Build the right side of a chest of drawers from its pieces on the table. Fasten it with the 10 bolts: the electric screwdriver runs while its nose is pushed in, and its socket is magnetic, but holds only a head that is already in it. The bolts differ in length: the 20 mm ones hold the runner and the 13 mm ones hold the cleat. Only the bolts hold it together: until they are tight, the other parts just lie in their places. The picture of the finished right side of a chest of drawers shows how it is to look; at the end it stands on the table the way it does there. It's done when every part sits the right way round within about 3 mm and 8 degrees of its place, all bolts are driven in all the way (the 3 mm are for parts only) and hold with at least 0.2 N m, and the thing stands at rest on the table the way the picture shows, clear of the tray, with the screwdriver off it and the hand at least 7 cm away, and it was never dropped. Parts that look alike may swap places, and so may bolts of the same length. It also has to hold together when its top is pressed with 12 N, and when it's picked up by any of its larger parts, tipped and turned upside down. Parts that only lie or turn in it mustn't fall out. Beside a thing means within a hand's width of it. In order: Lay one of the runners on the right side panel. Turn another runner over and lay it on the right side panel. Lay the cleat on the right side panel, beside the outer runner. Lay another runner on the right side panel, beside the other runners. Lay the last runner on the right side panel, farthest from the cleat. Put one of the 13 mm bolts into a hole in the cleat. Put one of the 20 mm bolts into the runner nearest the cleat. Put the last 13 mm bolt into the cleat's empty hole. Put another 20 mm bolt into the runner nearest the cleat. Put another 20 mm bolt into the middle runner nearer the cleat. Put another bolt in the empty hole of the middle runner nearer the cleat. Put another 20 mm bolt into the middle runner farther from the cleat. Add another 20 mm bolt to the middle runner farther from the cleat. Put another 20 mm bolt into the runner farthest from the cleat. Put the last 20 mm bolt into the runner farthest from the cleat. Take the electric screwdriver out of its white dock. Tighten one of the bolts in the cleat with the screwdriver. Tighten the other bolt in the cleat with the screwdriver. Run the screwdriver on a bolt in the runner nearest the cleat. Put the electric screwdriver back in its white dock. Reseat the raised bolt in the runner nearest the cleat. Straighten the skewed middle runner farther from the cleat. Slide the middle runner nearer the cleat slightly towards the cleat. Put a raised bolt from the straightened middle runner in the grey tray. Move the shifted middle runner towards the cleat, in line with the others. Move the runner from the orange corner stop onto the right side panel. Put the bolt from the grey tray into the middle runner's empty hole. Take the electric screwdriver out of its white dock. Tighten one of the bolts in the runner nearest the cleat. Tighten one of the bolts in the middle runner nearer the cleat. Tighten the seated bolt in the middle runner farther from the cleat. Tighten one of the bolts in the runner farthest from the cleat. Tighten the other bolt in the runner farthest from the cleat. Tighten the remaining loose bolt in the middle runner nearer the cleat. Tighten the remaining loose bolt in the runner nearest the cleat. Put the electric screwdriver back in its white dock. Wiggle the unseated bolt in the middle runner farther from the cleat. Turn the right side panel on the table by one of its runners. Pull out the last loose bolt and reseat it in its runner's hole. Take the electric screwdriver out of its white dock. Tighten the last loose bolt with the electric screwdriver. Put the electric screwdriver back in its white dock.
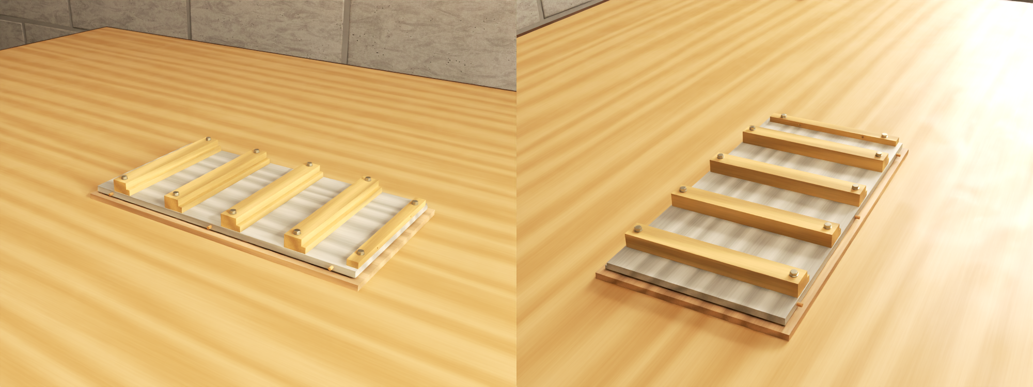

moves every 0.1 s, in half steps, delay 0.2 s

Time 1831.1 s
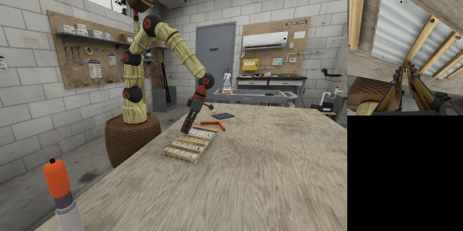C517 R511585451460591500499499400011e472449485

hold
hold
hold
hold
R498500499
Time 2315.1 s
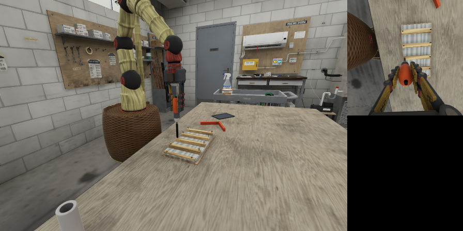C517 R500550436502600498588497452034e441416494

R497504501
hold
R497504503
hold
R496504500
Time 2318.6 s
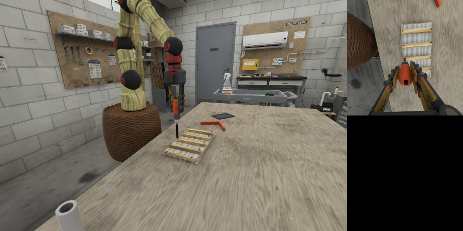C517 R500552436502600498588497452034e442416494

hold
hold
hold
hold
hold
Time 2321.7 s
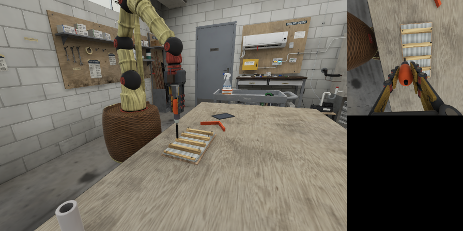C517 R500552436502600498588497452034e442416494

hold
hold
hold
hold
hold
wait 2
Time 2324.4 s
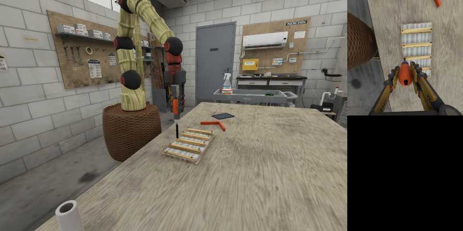C517 R500552436502600498588497452034e442416494

hold
hold
hold
hold
hold
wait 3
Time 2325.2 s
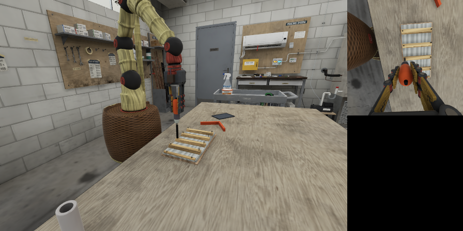C517 R500552436502600498588497452034e442416494

hold
hold
hold
hold
hold
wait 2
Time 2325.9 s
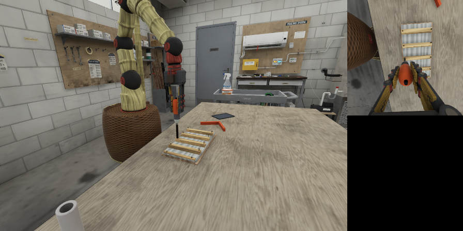C517 R500552436502600498588497452034e442416494

hold
hold
hold
hold
hold
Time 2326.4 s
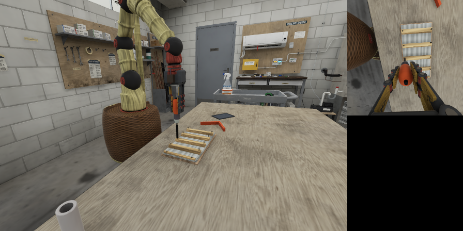C517 R500552436502600498588497452034e442416494

hold
R497502501
R500498500
R508494497504500506500
R515494493506500513500
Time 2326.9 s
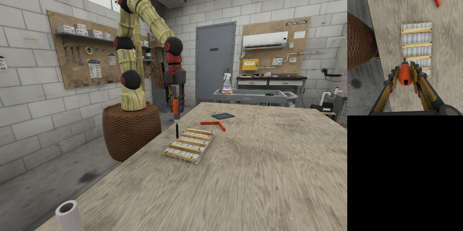C517 R500551436502600498588497452034e442416494

R525496486510500519500
R530498484511500521500
R531500480513500522500
R531504482511500521500
R528504483509500521500
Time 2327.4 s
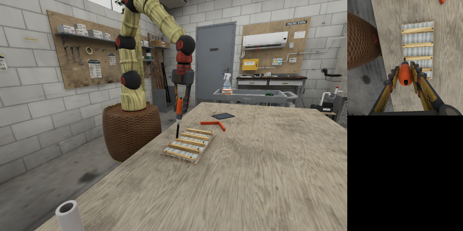C517 R506551433487599506587514452034e453419485

R527502487508500518500
R519496490505500510500
R510492495501500503500
R503484499
R496478505498500495500
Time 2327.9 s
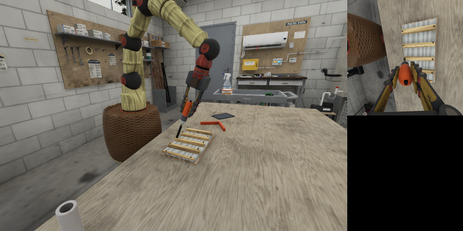C517 R513553429468594516582535455034e469427473

R492472514495500490500
R488468525493500485500
R481470544491500479500
R477478560487500473500
R479484567485500473500
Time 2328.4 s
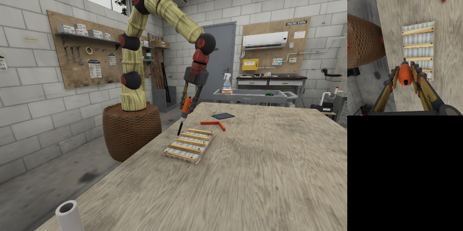C517 R512548431476596512584527454034e462423478

R482486564487500473500
R490494550491500479500
R492504533495500485500
R495508518498500493500
R496504505
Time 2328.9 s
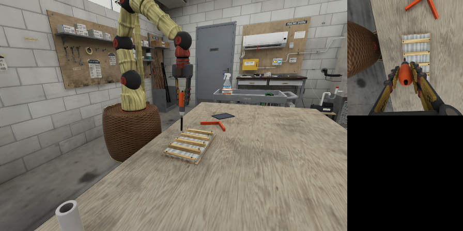C517 R508545447499600499588500452034e441415498

R498500499
hold
hold
hold
hold
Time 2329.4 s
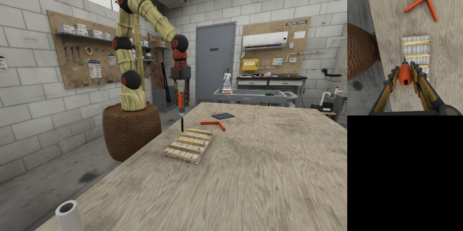C517 R507547449502600498588498452034e439415499

hold
hold
hold
hold
hold
hold
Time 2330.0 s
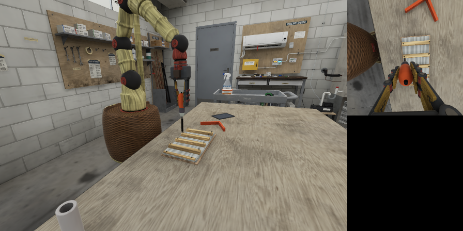C517 R507547449502600498588498452034e439415499

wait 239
R497496501
R499496504
R501498509
R503498510
R503500510
R502500507
R499502504
hold
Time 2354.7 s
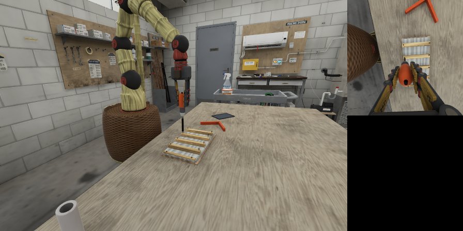C517 R508548451502600498588497452034e439415500

R497500501
R497500501
R497500501
R497502501
hold
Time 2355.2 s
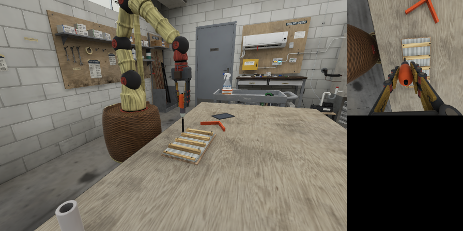C517 R508549451502600498588498452034e439416499

hold
R497502501
R497504501
hold
R498504499
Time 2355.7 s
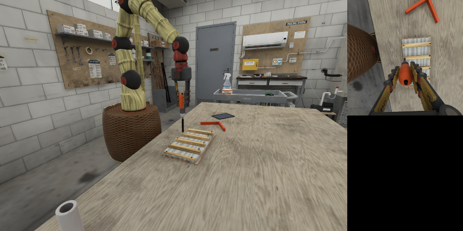C517 R508549451502600498588498452034e440416499

hold
R497506501
R497506503
hold
R495502502
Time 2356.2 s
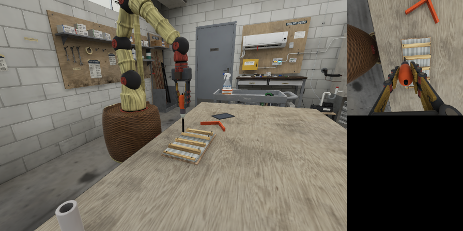C517 R509550452502600499588497452034e440416499

hold
hold
hold
hold
hold
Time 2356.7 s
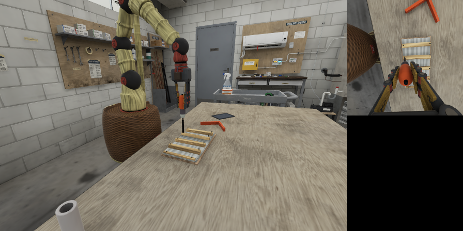C517 R508550451502600497588497452034e440416499

R496502500
hold
hold
hold
hold
hold
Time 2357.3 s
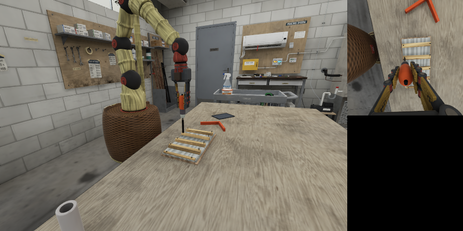C517 R508550451502600498588497452034e440416499

hold
hold
hold
hold
hold
hold
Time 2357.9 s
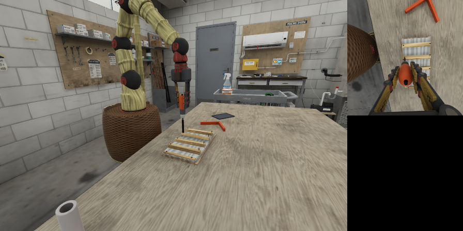C517 R508550451502600498588497452034e440416499

hold
hold
hold
hold
hold
hold
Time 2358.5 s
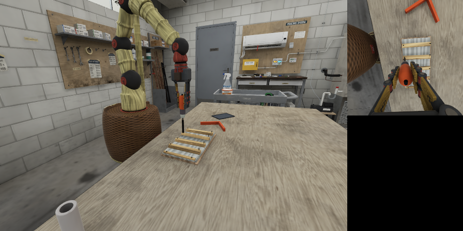C517 R508550451502600498588497452034e440416499

hold
hold
hold
hold
hold
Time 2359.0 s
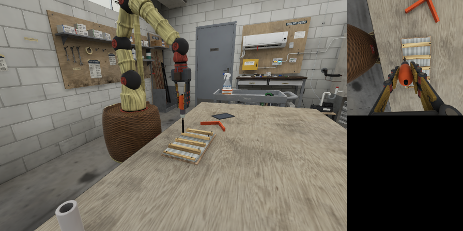C517 R508550451502600498588497452034e440416499

hold
hold
hold
hold
hold
hold
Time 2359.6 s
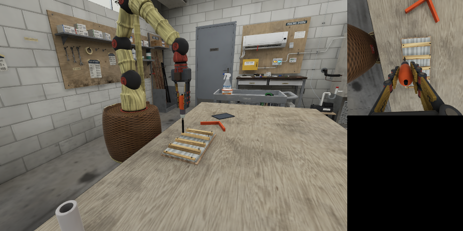C517 R508550451502600498588497452034e440416499

hold
hold
hold
hold
hold
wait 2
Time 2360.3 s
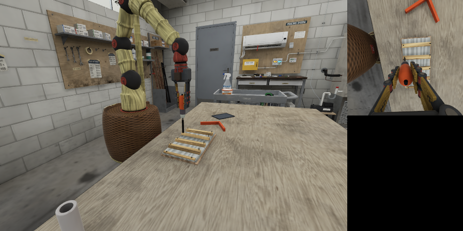C517 R508550451502600498588497452034e440416499

hold
hold
hold
hold
hold
hold
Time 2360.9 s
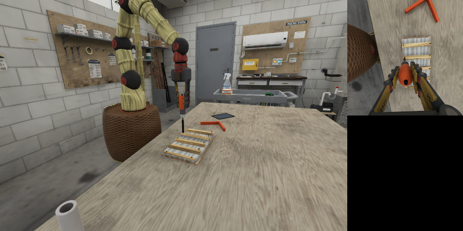C517 R508550451502600498588497452034e440416499

hold
hold
hold
hold
hold
hold
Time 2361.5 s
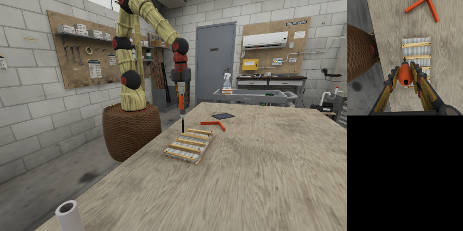C517 R508550451502600498588497452034e440416499

hold
hold
hold
hold
hold
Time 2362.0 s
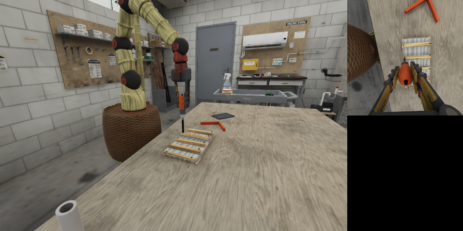C517 R508550451502600498588497452034e440416499

R497502503
hold
hold
hold
hold
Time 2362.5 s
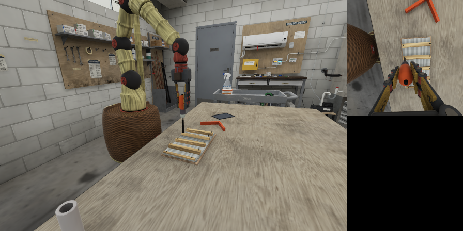C517 R508550451502600497588497452034e440416499

hold
R496504500
hold
hold
R497504503
hold
